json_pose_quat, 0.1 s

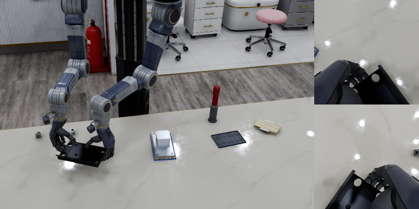R 477 -128 106, 8 58 -81, -1 -81 -58, 71, tips 15 5 125, 21 89 126, 4 91 125, -12 89 121, -27 91 108. L 480 0 104, 2 -58 -81, -6 -81 58, 71, tips 15 -4 124, 21 -89 125, 4 -91 125, -12 -89 122, -27 -90 109. Base. Camera 1545 485 1149, -81 -17 -57, -22 98 2
{"right": {"position": [0.477, -0.128, 0.106], "rotation": [0.307, -0.951, 0.017, -0.036], "gripper": 0.071, "thumb": [0.015, 0.005, 0.125], "index": [0.021, 0.089, 0.126], "middle": [0.004, 0.091, 0.125], "ring": [-0.012, 0.089, 0.121], "little": [-0.027, 0.091, 0.108]}, "left": {"position": [0.480, 0.000, 0.104], "rotation": [0.307, 0.951, -0.025, 0.019], "gripper": 0.071, "thumb": [0.015, -0.004, 0.124], "index": [0.021, -0.089, 0.125], "middle": [0.004, -0.091, 0.125], "ring": [-0.012, -0.089, 0.122], "little": [-0.027, -0.090, 0.109]}, "base": [0.000, 0.000, 0.000]}

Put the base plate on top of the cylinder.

{"right": {"position": [0.477, -0.114, 0.137], "rotation": [0.324, -0.945, 0.011, -0.039], "gripper": 0.056, "index": [0.021, 0.075, 0.126], "middle": [0.004, 0.069, 0.122], "ring": [-0.012, 0.088, 0.122], "little": [-0.027, 0.092, 0.108]}, "left": {"position": [0.481, -0.013, 0.137], "rotation": [0.326, 0.945, -0.031, 0.025], "gripper": 0.056, "index": [0.021, -0.075, 0.125], "middle": [0.004, -0.068, 0.121], "ring": [-0.012, -0.089, 0.121], "little": [-0.027, -0.092, 0.108]}}
